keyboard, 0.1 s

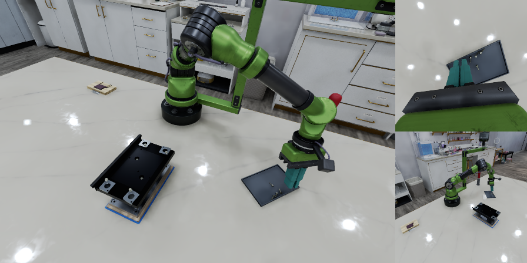R 297 459 315, 2 98 -22, -98 -2 -18, 6. Camera 500, 4 67 74, 100 -6 0

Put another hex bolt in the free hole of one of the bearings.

> a11 r6 s7 k1 e2 j3 x6
